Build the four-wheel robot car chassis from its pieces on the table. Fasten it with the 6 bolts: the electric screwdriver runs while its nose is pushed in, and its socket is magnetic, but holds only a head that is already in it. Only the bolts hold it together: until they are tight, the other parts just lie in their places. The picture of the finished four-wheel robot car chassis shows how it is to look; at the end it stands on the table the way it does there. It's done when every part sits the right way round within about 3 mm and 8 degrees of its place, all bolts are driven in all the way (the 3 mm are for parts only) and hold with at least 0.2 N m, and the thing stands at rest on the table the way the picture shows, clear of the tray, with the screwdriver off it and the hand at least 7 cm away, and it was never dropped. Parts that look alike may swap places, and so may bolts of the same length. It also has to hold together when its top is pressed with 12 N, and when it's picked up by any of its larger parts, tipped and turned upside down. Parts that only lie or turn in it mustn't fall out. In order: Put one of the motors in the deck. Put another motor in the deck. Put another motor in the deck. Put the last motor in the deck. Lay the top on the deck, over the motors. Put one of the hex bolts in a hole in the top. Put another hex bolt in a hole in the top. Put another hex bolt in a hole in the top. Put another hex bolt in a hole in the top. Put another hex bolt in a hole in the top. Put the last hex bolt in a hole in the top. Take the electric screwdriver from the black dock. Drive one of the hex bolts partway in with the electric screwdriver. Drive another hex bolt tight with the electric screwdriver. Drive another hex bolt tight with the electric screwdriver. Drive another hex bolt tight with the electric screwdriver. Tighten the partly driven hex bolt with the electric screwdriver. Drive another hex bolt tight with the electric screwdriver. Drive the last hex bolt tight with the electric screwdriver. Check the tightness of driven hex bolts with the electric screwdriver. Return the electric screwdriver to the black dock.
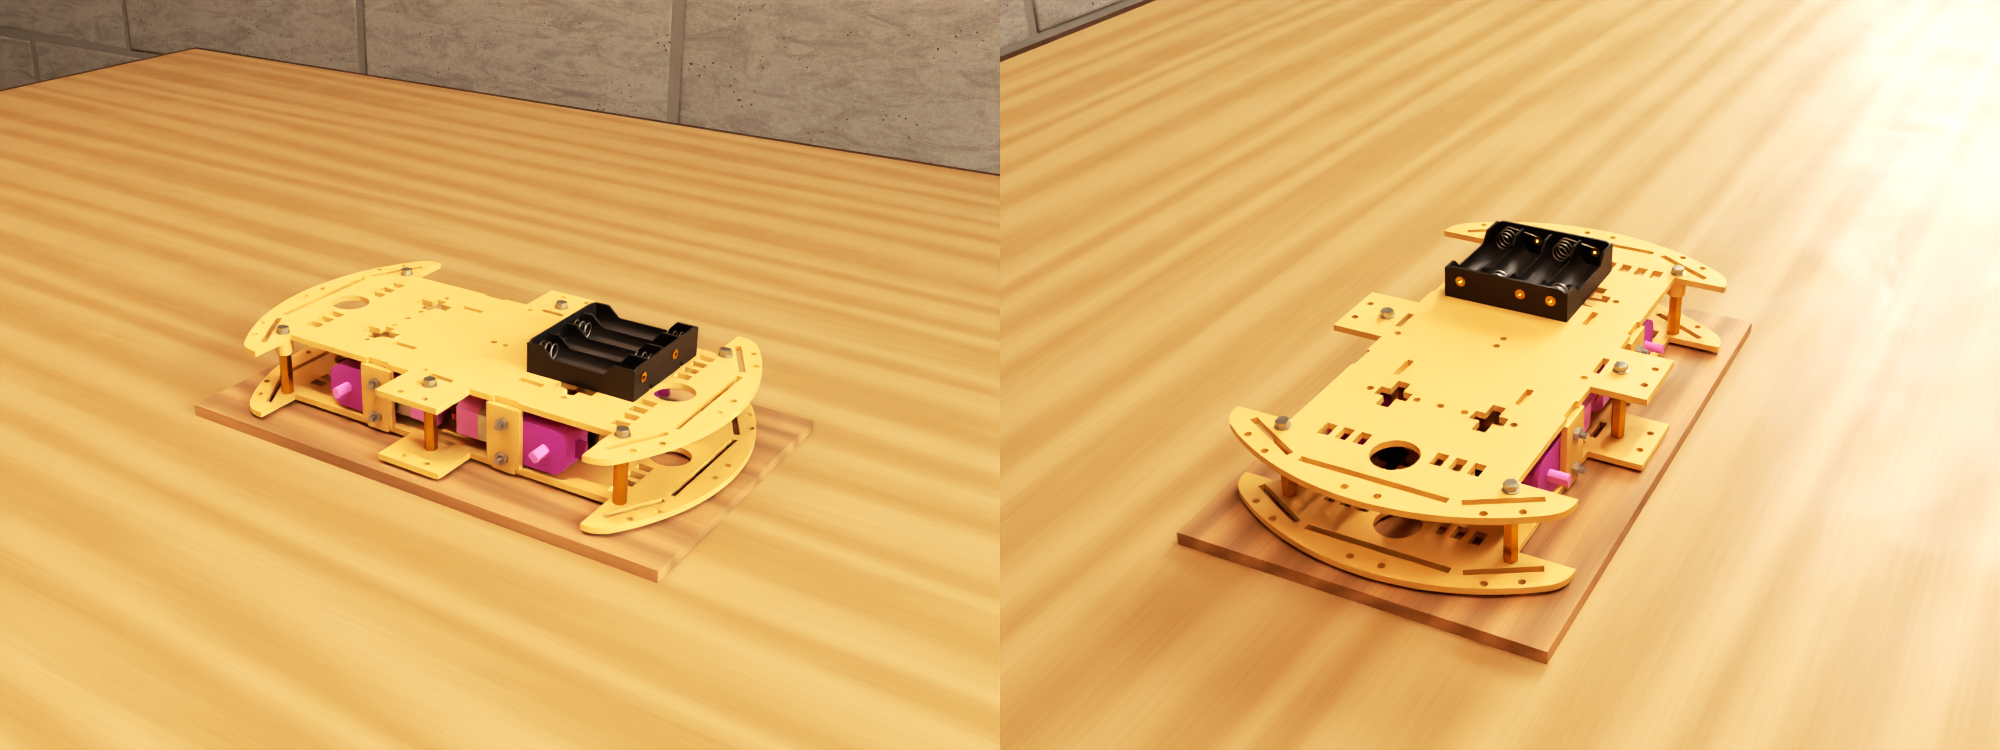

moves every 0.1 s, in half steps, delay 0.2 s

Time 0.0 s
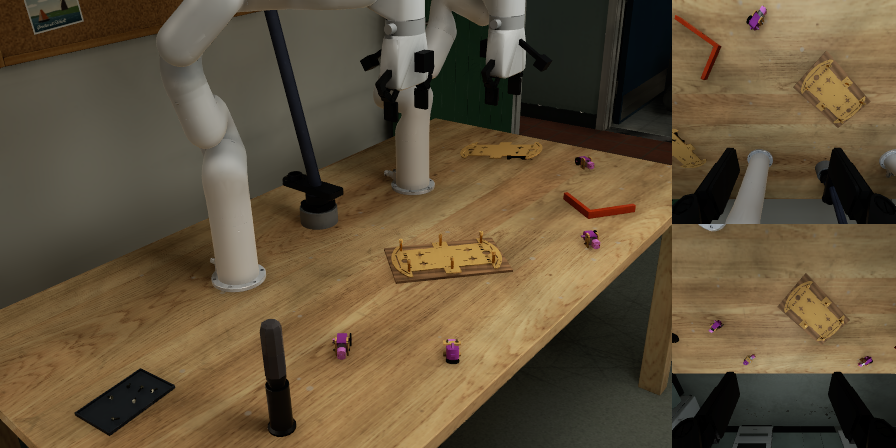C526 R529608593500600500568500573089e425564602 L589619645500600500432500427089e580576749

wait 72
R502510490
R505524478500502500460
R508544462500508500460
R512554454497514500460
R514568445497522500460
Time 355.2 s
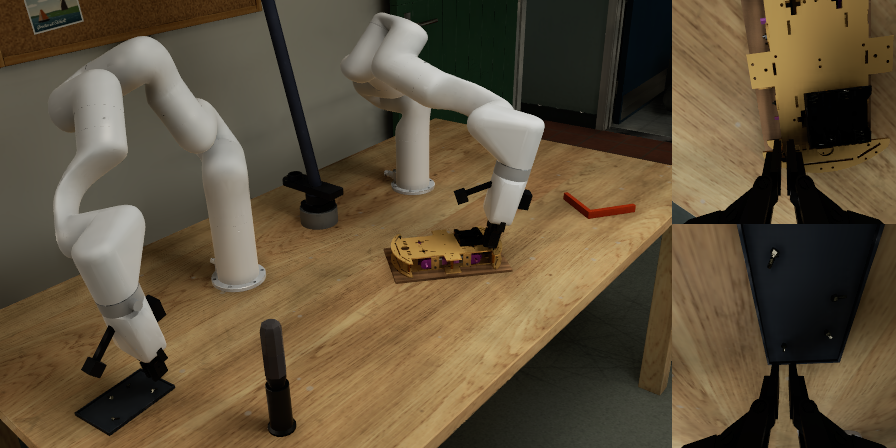C526 R408693508514598516423501564010e395575587 L576688604476597500502500600005e514596672

hold
hold
hold
L501500502
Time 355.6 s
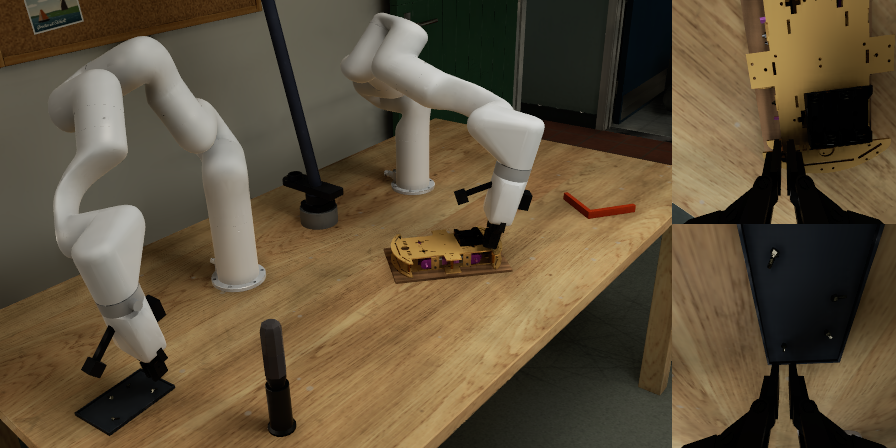C526 R408693508514598516423501564010e395575587 L576688604476597500502500600005e514596672

hold
hold
hold
hold
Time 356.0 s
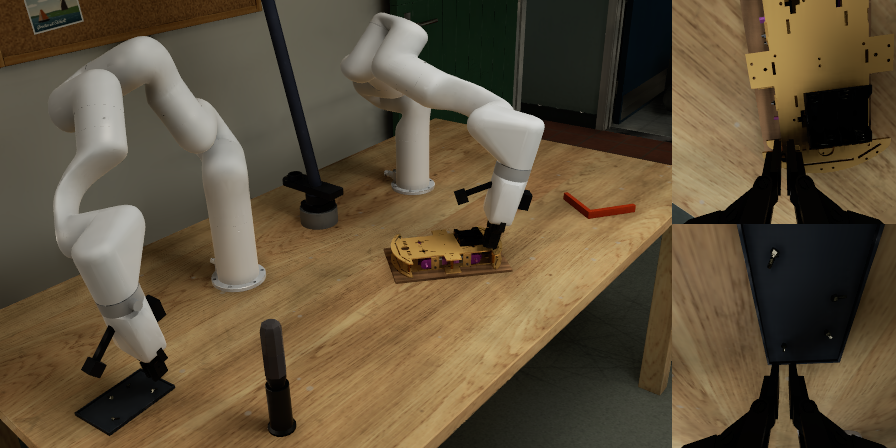C526 R408693508514598516423501564010e395575587 L576688604476597500502500600005e514596672

L500502500
hold
hold
L500502500
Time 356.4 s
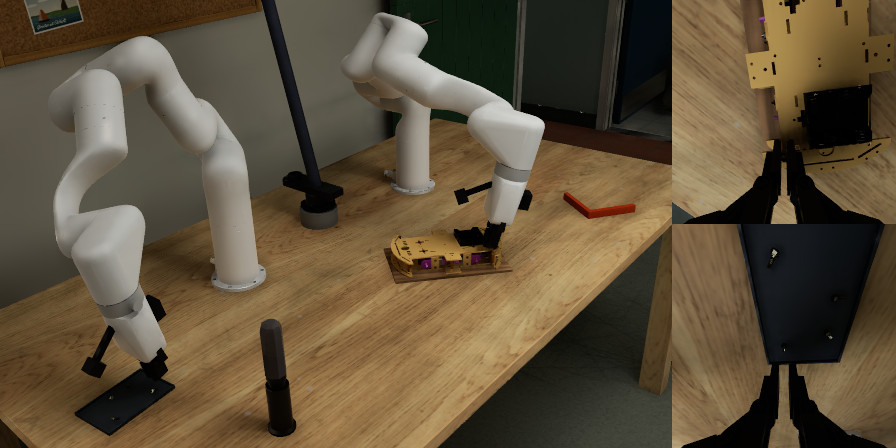C526 R408693508514598516423501564010e395575587 L576688604476597500502500600005e514596672

hold
L498504501
hold
L498504501
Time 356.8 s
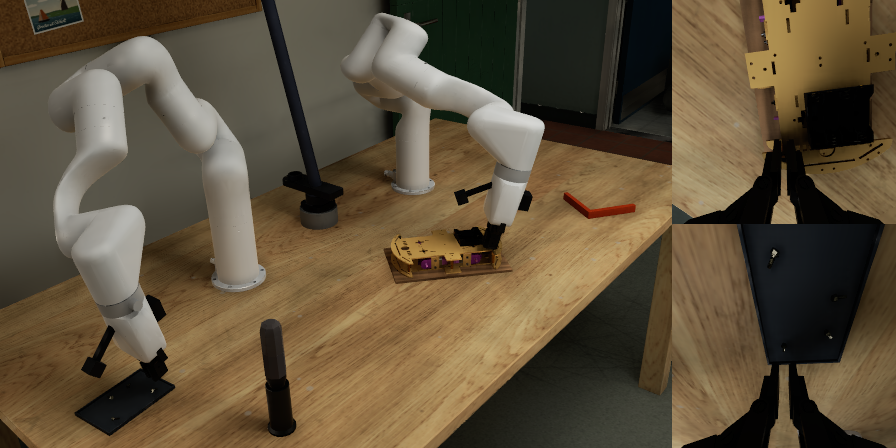C526 R408693508514598516423501564010e395575587 L576689604476597500502500600005e514596672

hold
hold
hold
hold
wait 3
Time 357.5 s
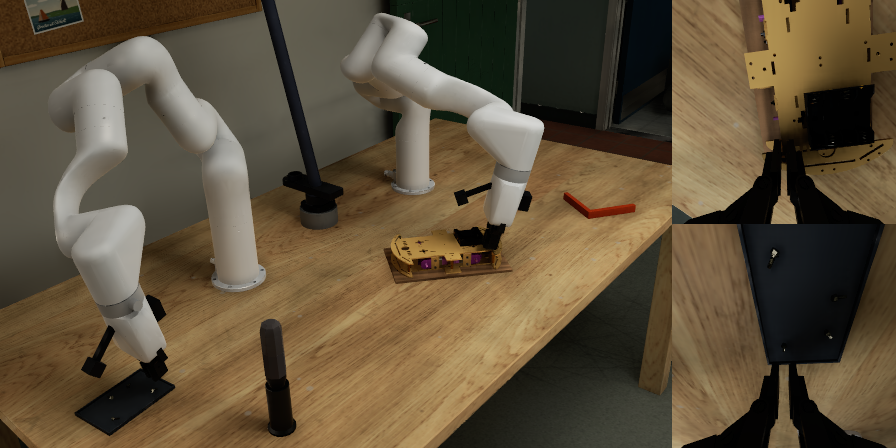C526 R408693508514598516423501564010e395575587 L576689605477597500502501600005e514596672

hold
hold
hold
hold
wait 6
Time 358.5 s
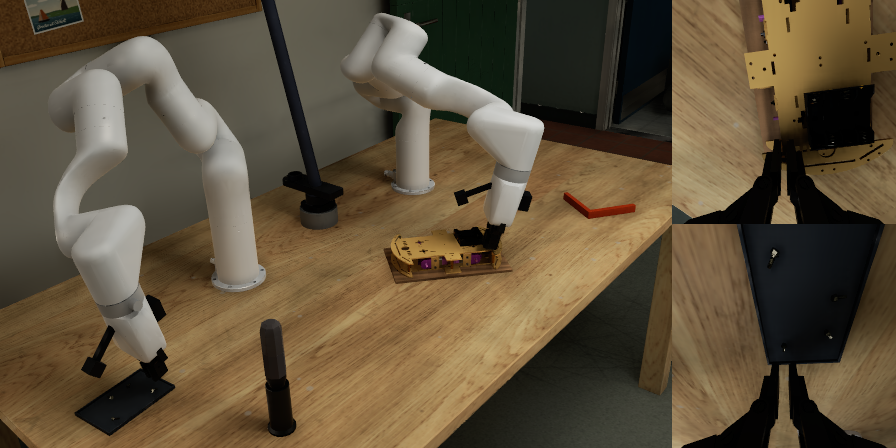C526 R408693508514598516423501564010e395575587 L576689605477597500502501600005e514596672

hold
hold
hold
hold
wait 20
